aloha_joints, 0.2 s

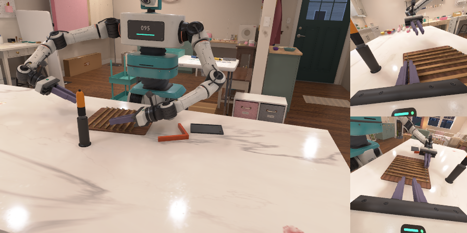R joints 70 54 -95 63 -27 83 -114, 450 -230 97, -22 87 -44, 97 24 0, 25. L joints 41 32 -62 71 -47 48 -95, 512 1 43, 10 -95 -29, -99 -11 -1, 6. Torso joints 340. Base. Camera 1454 561 495, -89 -26 -37, -30 95 4
[0.721, 0.563, -1.087, 1.236, -0.821, 0.845, -1.665, 0.05, 1.217, 0.951, -1.652, 1.108, -0.468, 1.449, -1.982, 0.19, 0.340, 0.000, 0.000, 0.000]

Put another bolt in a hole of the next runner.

[0.721, 0.564, -1.086, 1.236, -0.820, 0.847, -1.666, 0.00, 1.217, 0.951, -1.652, 1.108, -0.468, 1.449, -1.982, 0.19, 0.340, 0.000, 0.000, 0.000]
